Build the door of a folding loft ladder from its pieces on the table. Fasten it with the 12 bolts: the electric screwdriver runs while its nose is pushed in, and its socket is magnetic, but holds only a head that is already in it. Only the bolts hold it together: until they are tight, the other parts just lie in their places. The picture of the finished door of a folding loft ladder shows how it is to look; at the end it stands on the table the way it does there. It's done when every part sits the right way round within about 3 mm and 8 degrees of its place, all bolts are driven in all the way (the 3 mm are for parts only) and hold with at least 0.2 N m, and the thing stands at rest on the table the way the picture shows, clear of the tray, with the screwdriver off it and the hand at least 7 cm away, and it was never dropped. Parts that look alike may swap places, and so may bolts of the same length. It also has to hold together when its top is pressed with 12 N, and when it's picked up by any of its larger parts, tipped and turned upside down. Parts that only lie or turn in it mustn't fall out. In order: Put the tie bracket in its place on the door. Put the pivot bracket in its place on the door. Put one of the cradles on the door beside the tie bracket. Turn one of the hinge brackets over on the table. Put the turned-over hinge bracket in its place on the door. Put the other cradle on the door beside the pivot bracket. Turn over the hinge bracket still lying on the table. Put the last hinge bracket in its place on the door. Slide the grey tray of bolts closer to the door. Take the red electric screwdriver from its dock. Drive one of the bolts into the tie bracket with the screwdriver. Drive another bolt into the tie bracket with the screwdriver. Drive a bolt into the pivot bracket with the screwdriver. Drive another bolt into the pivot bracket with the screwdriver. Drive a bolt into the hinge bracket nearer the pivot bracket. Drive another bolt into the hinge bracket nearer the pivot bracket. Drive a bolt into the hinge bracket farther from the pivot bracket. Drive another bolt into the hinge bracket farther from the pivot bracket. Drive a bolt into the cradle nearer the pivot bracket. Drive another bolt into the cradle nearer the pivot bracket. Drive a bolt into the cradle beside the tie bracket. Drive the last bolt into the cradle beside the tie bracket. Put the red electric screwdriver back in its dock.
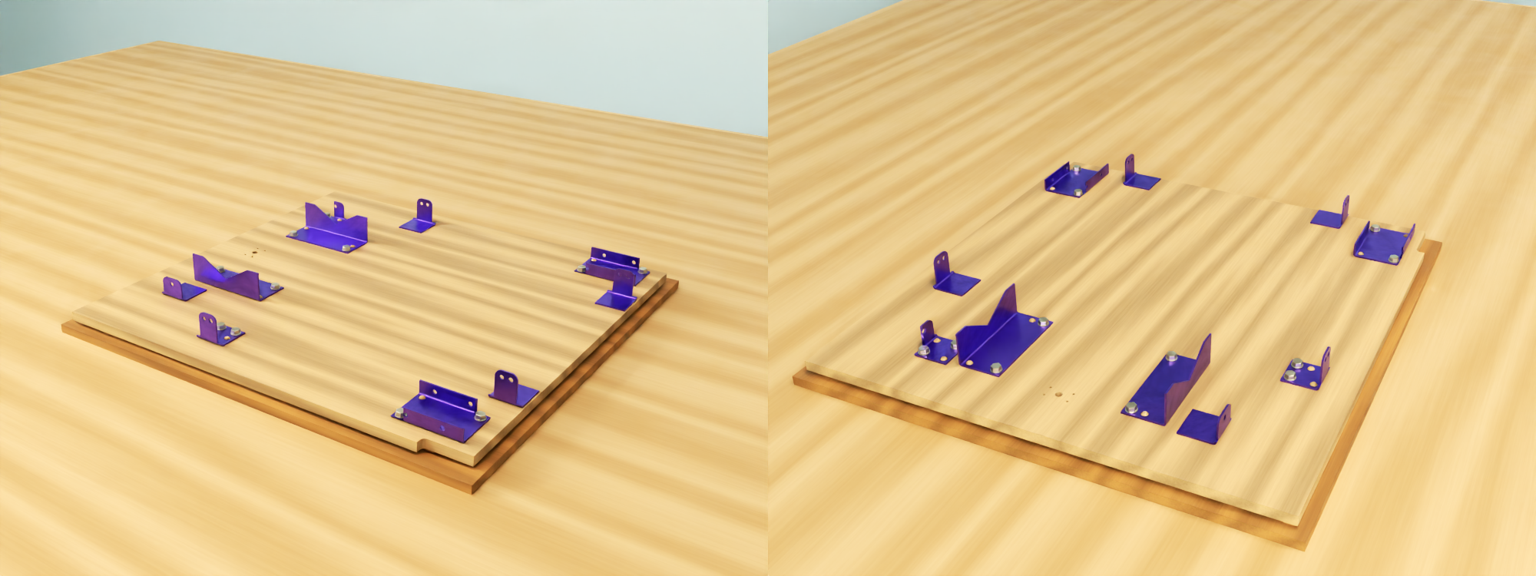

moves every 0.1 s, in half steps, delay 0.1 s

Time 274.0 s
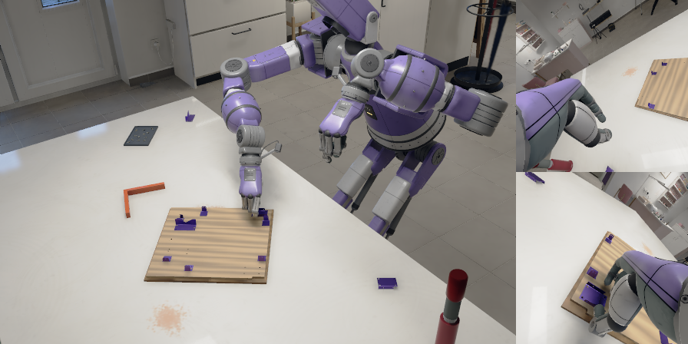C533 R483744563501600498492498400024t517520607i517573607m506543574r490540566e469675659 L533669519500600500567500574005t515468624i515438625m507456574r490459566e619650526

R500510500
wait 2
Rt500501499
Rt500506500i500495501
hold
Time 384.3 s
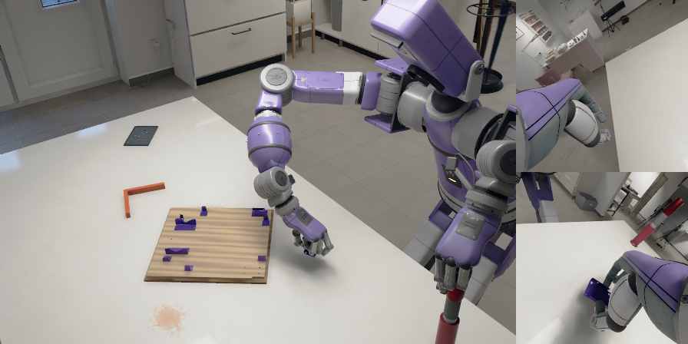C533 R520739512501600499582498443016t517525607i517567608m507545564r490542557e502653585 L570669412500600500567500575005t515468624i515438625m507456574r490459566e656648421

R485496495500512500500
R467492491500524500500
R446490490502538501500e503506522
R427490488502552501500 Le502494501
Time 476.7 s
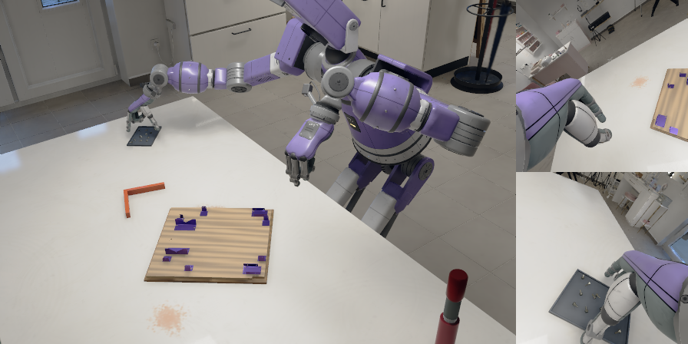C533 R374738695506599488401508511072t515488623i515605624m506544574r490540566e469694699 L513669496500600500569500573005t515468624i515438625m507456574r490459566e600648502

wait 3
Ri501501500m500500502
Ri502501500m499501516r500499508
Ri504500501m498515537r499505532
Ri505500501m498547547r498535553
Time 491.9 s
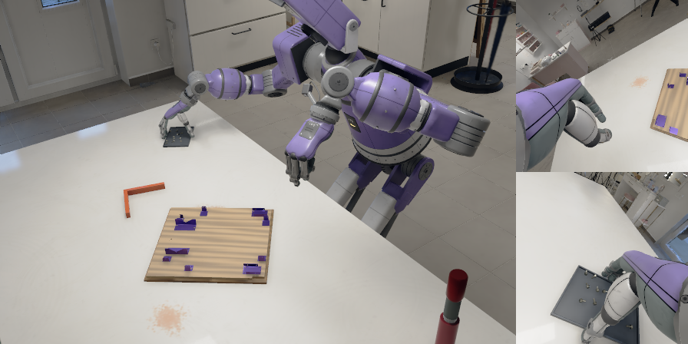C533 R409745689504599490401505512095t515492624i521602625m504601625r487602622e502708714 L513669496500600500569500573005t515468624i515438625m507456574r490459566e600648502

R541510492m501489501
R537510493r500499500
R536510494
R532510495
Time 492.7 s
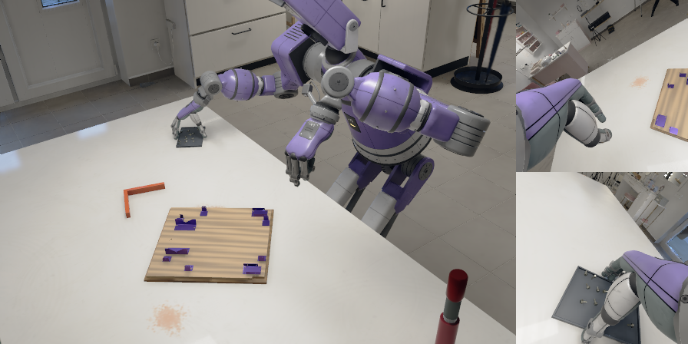C533 R420745687504599490401505512095t515492624i521602625m505602625r487603621e511710716 L513669496500600500569500573005t515468624i515438625m507456574r490459566e600648502

hold
Rm499488502r500497501
hold
Rm499487502r500496501
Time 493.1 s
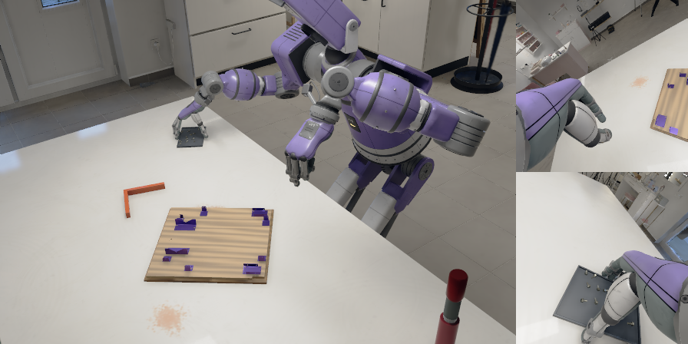C533 R421745687504599490401505512096t515492624i521603625m504604625r487605621e512710716 L513669496500600500569500573005t515468624i515438625m507456574r490459566e600648502

hold
Rr500495501e502510491
hold
Rm499486501
hold
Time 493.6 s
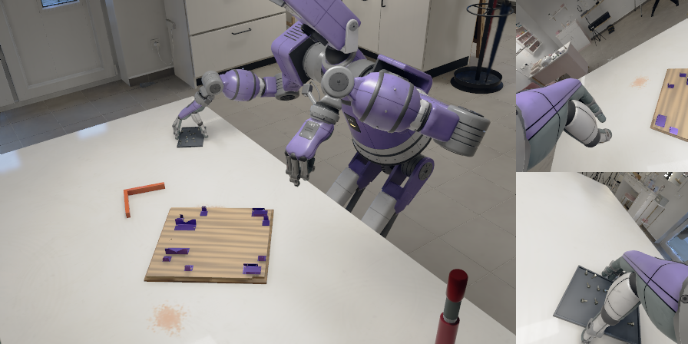C533 R421745687504599490401505512096t515492624i521603625m504603625r488604622e512711715 L513669496500600500569500573005t515468624i515438625m507456574r490459566e600648502

Rr500495502
hold
hold
Rm500486500r500494501
hold
Rm500486500
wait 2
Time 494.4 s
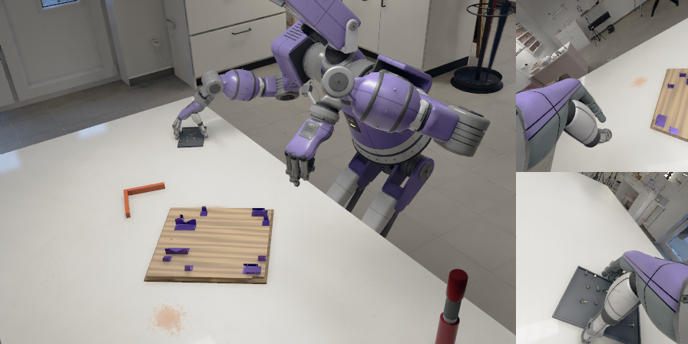C533 R421745687504599490401505512095t515492624i521602625m504602625r488603622e512711715 L513669496500600500569500573005t515468624i515438625m507456574r490459566e600648502

Rt500499500i500501500m499488501r500496501
R508508500t500496499i500504499m499492502r500499501
R504508501i500503499m499493502r500500501
R500500500m500494502r500501501
R496490501m499495502r500501501
R494470501m500496502r500502500
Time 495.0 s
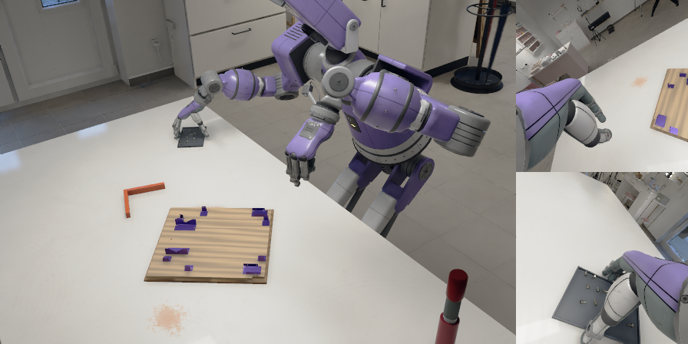C533 R421744687505599489401506512096t515488623i521605624m504601626r488604623e512711715 L513669496500600500569500573005t515468624i515438625m507456574r490459566e600648502

R494448501m500497501r500502499
R496436501m500504499r500502499
R496436501m500507498
R496448501m500507498
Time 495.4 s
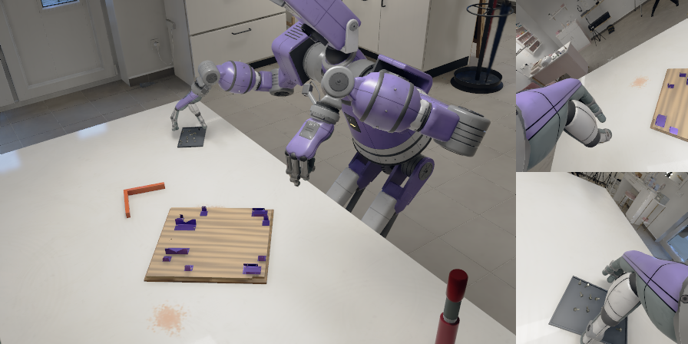C533 R420734688506599489401507512096t515488623i521606624m504600627r488606622e508708717 L513669496500600500569500573005t515468624i515438625m507456574r490459566e600648502

R496464501
R498482500
Rm500501500
hold
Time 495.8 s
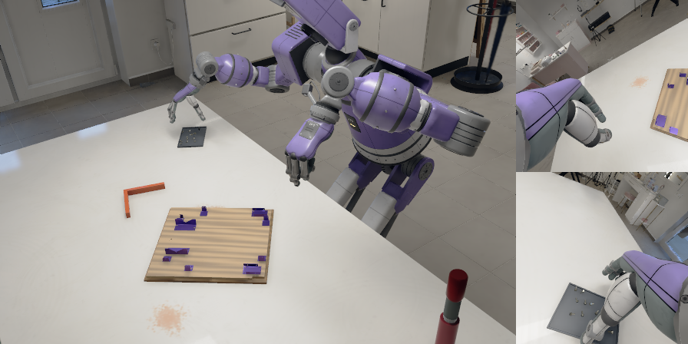C533 R419727688506599489401508512096t515488623i521606624m504606625r487607622e504705718 L513669496500600500569500573005t515468624i515438625m507456574r490459566e600648502

R500500500
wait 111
B500501500
B500504500
B499508500
B498511500
B498515500
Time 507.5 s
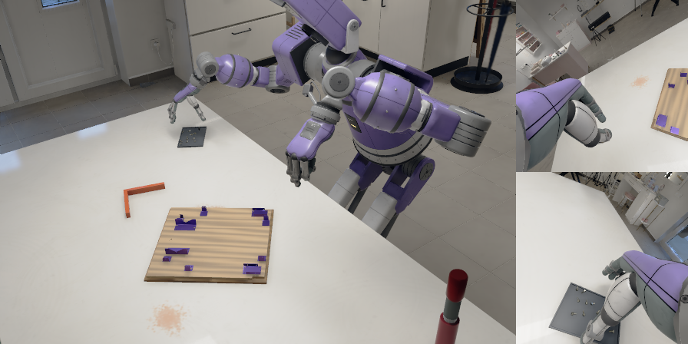C533 R420727687507599489401508512096t515488623i521606624m504606625r487607622e505705717 L514669495500600500569500573005t515468624i515438625m507456574r490459566e601648501

B498518500
B497521501
B497524501
B497528501
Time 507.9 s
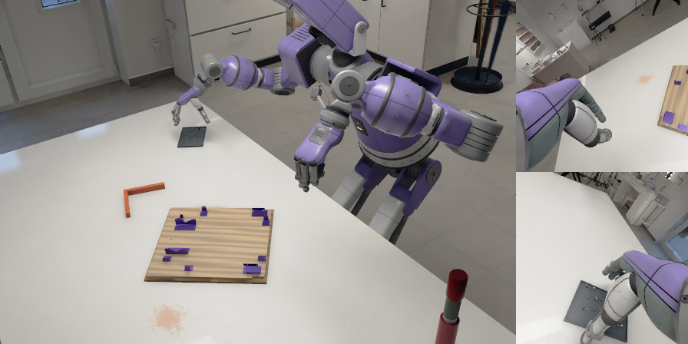C533 R425727681507599489401508512096t515488623i521606624m504606625r487607622e510705711 L518669489500600500568500573005t515468624i515438625m507456574r490459566e606648495

B496530500
B496532500
B496534500
B495537501
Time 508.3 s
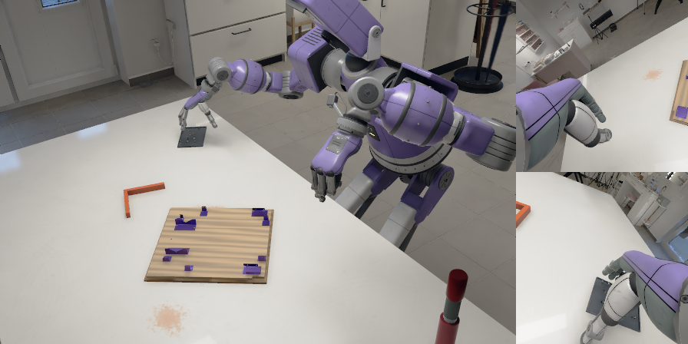C533 R433727671506599489401508512096t515488623i521606624m504606625r487607622e518705701 L527669479500600500568500573005t515468624i515438625m507456574r490459566e613648486

B495538501
B495539501
B495539500
B495540501
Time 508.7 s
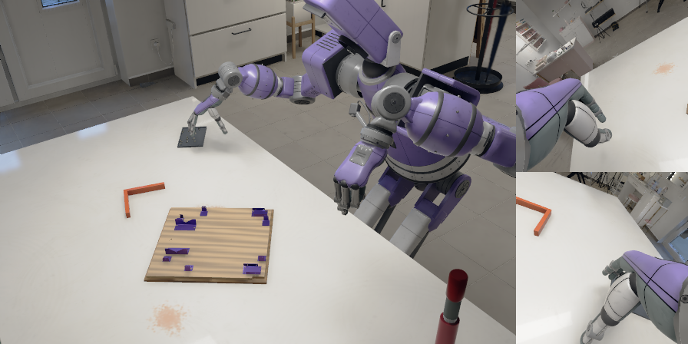C533 R443727658506599489401508512096t515488623i521606624m504606625r487607622e527705689 L537669467500600500568500573005t515468624i515438625m507456574r490459566e624648474

B495541501
B495541501
B495540500
B495539500
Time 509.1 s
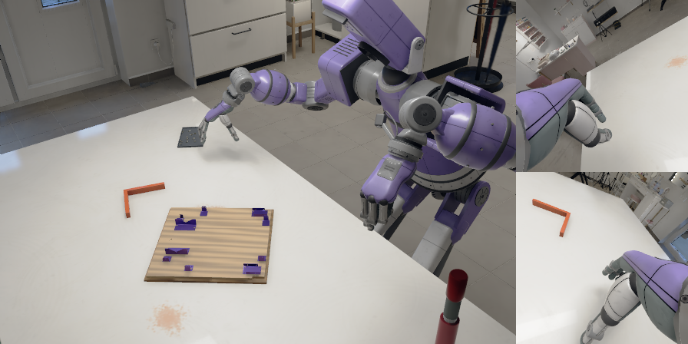C533 R453727645507599489401508511096t515488623i521606624m504606625r487607622e538705675 L548669453500600500568500573005t515468624i515438625m507456574r490459566e635648460

B495538501
B495536501
B496534501
B496533500
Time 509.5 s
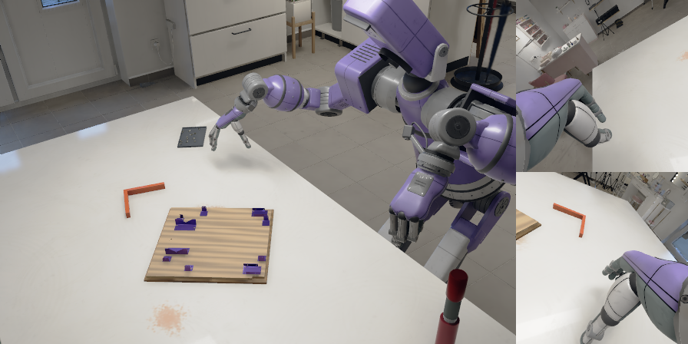C533 R463727632506599489401508511096t515488623i521606624m504606625r487607622e548705663 L559669441500600500568500573005t515468624i515438625m507456574r490459566e645648448

B496530500
B496527500
B497524501
B498521501
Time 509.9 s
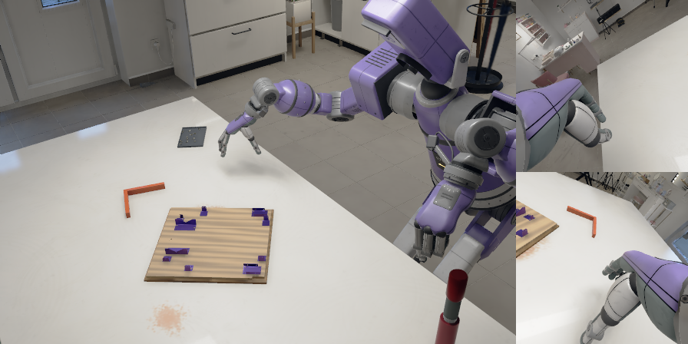C533 R472727622506599489401508511096t515488623i521606624m504606625r487607622e556705653 L567669431500600500568500573005t515468624i515438625m507456574r490459566e654648438

B498519500
B498515500
B498512500
B499508500
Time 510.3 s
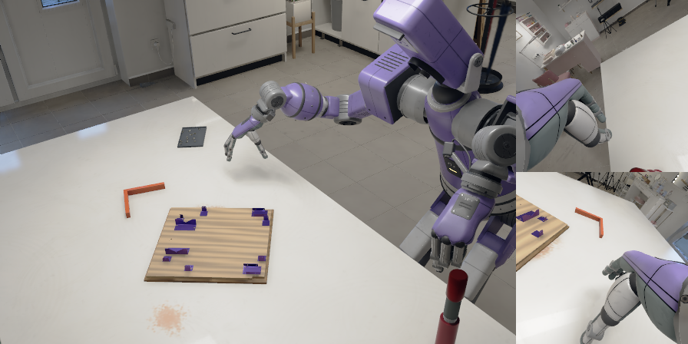C533 R477727615507599489401508511096t515488623i521606624m504606625r487607622e561705646 L572669424500600500568500573005t515468624i515438625m507456574r490459566e659648432

hold
hold
hold
hold
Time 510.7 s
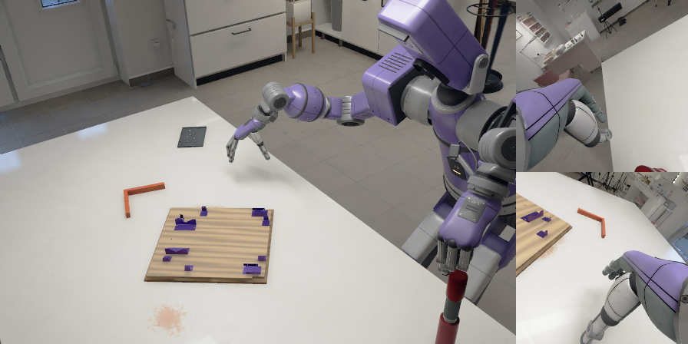C533 R478727614507599489401508511096t515488623i521606624m504606625r487607622e563705645 L573669423500600500568500573005t515468624i515438625m507456574r490459566e660648430

hold
hold
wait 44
R499500496500498500500
R499502486500494500500
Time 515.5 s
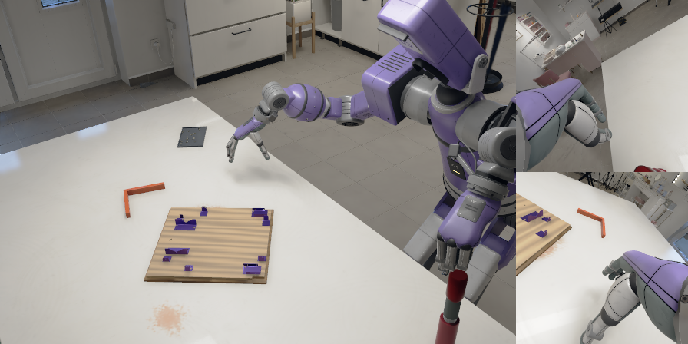C533 R478727614507599489401508511096t515488623i521606624m504606625r487607622e563705645 L573669423500600500568500573005t515468624i515438625m507456574r490459566e660648430

R496506472499488502500
R494508456497480505500e493512487
R494510440497472507500
R494510421496464509500e485516479
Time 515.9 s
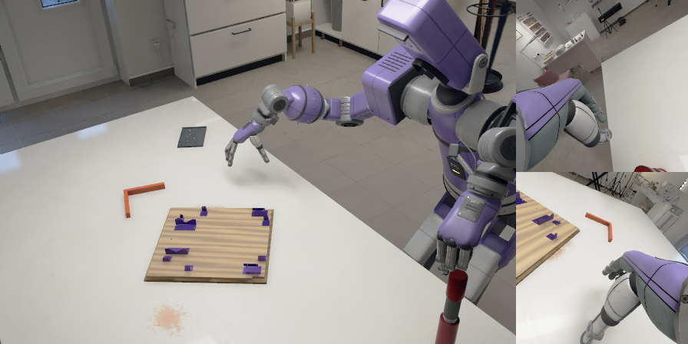C533 R477728609506599489400506503096t515488623i521606624m504606625r487607622e561706644 L573669423500600500568500573005t515468624i515438625m507456574r490459566e660648430

R494510405496458511500e480518476
R495506390495452513500e477520470
R500502377494448518500
R506496359491442523500e473522463
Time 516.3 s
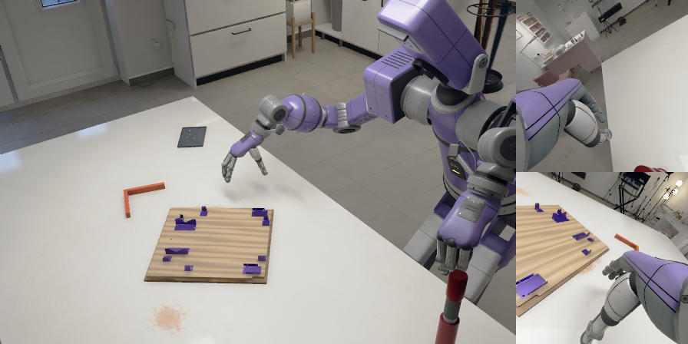C533 R476730590502599488404499473096t515488623i521606624m504606625r488607622e557709639 L573669423500600500568500574005t515468624i515438625m507456574r490459566e660648430

R514490349490438527500
R524480338489434531500
R534472330486432536500
R546462327485432540500
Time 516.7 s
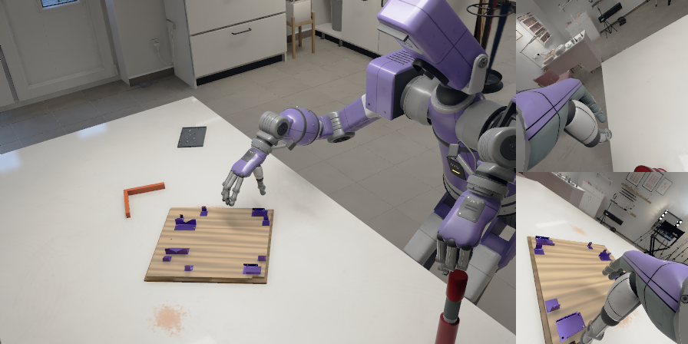C533 R478728558490598481427480435096t515488623i521606624m504606625r488607622e550712631 L573669423500600500568500574005t515468624i515438625m507456574r490459566e660648430

R560452324482430545500e458510442
R575444329480430548500e456504442
R589440336477432551500e456498442
R604436345475434553500e455492441
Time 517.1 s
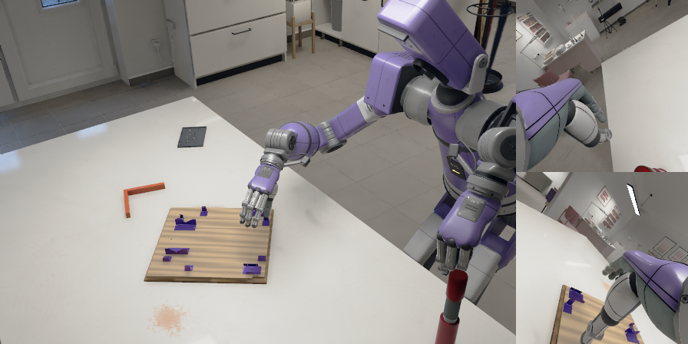C533 R489718521475589462477456413096t515488623i521606624m504606625r488607622e541714619 L573669423500600500568500574005t515468624i515438625m507456574r490459566e660648430

R615434360473438553500e454486443
R626434372471440554500e453480441
R630440390471444554500e454474443
R636444407469446552500e456468444
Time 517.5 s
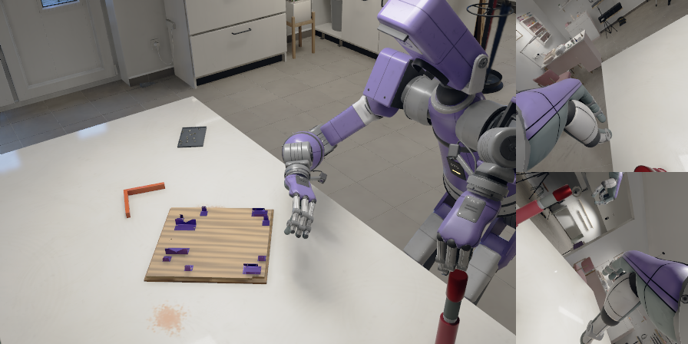C533 R512704490468568434535444425096t515488623i521606624m504606625r488607622e531712606 L573669423500600500568500574005t515468624i515438625m507456574r490459566e660648430

R637452425471450550500e457464446
R629462445472456546500e460460450
R628472458471458544500e462456451
R616482471475464541500e465452457
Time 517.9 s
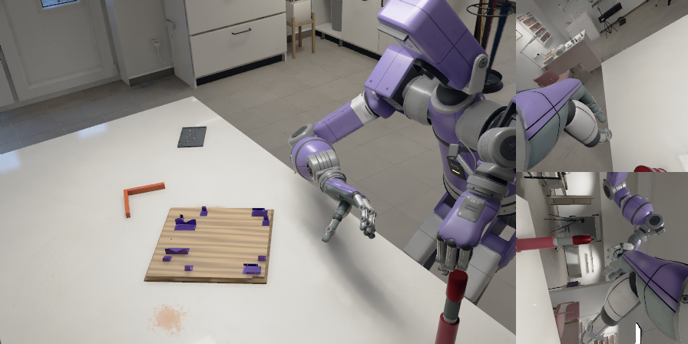C533 R540693473475542413576453456096t515488623i521606624m504606625r488607622e523705595 L573669423500600500568500574005t515468624i515438625m507456574r490459566e660648430

R607490481476468538500
R593498493477472534500e471450464
R580504500481476531500
R566508503484480526500
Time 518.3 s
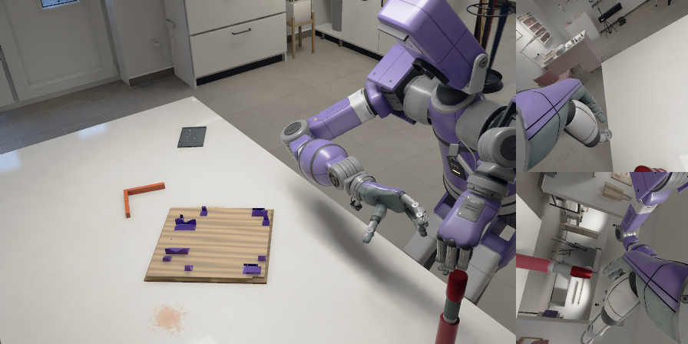C533 R562690468488519403594471483096t515488623i521606624m504606625r488607622e517696586 L573669423500600500568500574005t515468624i515438625m507456574r490459566e660648430

R557512505485482524500
R545514508487486524500
R535514510488488521500e487460480
R527514510491492516500e488460484
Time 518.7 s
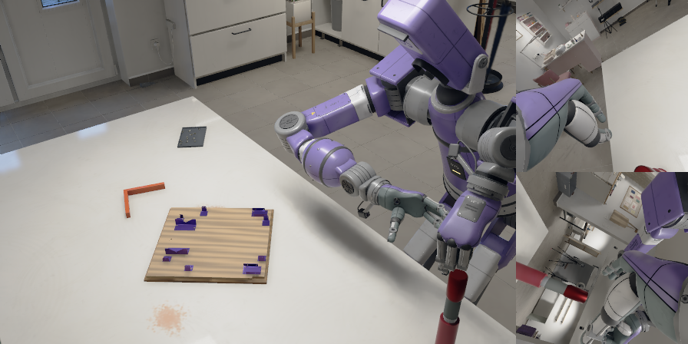C533 R575692469498507400599488497096t515488623i521606624m504606625r488607622e513687581 L573669423500600500568500574005t515468624i515438625m507456574r490459566e660648430

R518512508493494514500
R514512507496496509500
R510508506497496507500
hold
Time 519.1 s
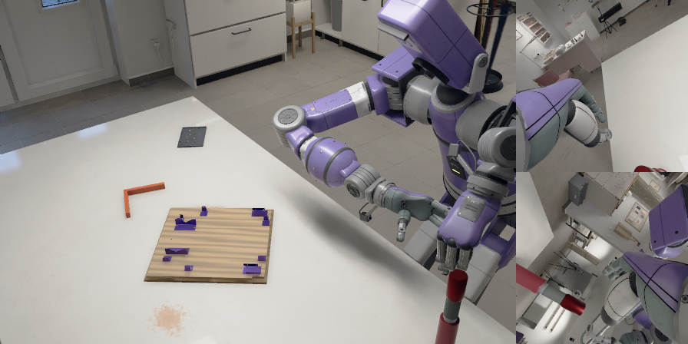C533 R579694471502501400600498502096t515488623i521606624m504606625r488607622e511682578 L573669423500600500568500573005t515468624i515438625m507456574r490459566e660647430

hold
hold
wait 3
R501502498
R500510492
